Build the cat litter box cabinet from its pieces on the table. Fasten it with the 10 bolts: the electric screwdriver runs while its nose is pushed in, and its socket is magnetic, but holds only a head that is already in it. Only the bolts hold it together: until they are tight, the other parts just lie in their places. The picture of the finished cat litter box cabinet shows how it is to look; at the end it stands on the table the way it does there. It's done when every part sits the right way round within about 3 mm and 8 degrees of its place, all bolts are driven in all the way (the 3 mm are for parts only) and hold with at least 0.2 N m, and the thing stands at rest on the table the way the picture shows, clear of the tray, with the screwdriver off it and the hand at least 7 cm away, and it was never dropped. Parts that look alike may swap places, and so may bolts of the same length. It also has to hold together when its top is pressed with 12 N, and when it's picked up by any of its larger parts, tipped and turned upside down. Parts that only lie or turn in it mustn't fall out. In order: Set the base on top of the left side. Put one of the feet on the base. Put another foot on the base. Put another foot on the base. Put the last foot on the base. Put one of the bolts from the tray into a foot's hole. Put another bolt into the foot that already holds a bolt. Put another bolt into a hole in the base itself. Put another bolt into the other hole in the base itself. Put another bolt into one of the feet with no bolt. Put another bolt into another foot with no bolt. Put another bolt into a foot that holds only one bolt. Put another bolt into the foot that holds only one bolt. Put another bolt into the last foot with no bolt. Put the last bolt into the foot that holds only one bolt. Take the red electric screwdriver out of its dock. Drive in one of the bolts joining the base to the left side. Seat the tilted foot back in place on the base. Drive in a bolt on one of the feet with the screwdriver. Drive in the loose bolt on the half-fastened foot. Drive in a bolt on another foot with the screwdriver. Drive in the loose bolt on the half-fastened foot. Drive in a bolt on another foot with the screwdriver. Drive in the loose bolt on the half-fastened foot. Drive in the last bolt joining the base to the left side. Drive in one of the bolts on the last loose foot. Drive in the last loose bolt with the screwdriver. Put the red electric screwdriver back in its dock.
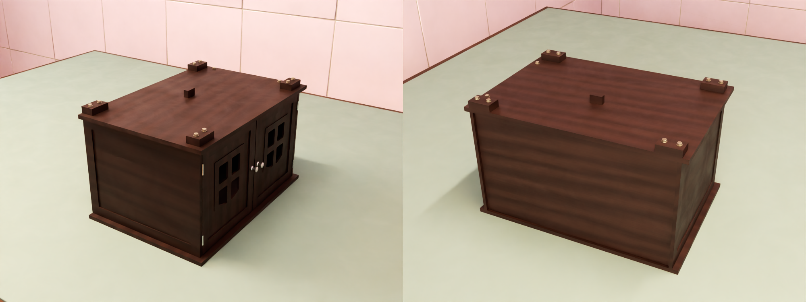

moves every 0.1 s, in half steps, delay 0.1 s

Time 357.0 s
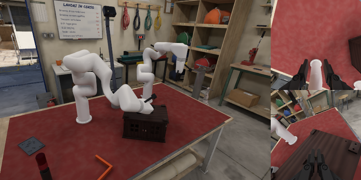C524 R535630474563541566557532425006e416554480 L598609566500600500455500410039e541571651

R570498587490490465500e524516478
R568498586490490465500
R561504579492492468500
R554506567492494473500
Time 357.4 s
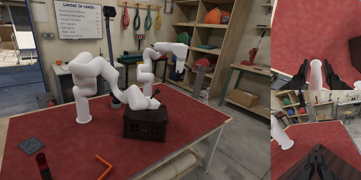C524 R549630492566530569569512429006e422558475 L598609566500600500455500410039e541571651

R541512546494496479500
R527514532496498485500
R514514512
R504510505
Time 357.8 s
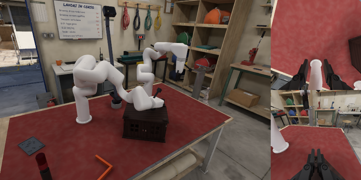C524 R555633500568525569571502430006e427562472 L598609566500600500455500410039e541571651

hold
R498502499
hold
R500500500
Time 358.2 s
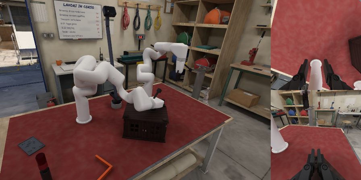C524 R556633499568525569571502430006e427562472 L598609566500600500455500410039e541571651

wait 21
R500502500
hold
R500504500
R500504500
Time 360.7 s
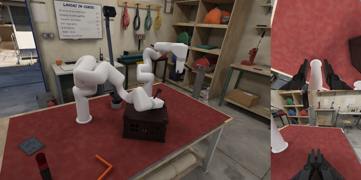C524 R556634499568525569571502430006e428562471 L598609566500600500455500410039e541571651

R500506500
R500506500
R499506502
R497506501
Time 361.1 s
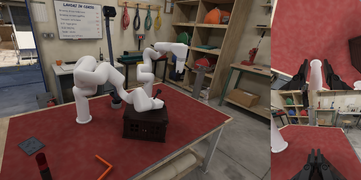C524 R555635499568525569571502430006e428563471 L598609566500600500455500410039e541571651

hold
hold
hold
hold
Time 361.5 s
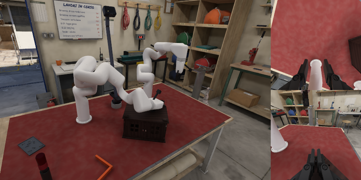C524 R555635499568525569571502430006e428563471 L598609566500600500455500410039e541571651

hold
hold
hold
hold
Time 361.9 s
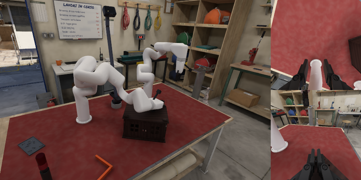C524 R555635499568525569571502430006e428563471 L598609566500600500455500410039e541571651

hold
hold
hold
hold
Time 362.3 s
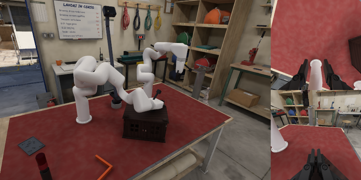C524 R555635499568525569571502430006e428563471 L598609566500600500455500410039e541571651

hold
hold
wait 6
R500500500500500500515
R500500500500500500507
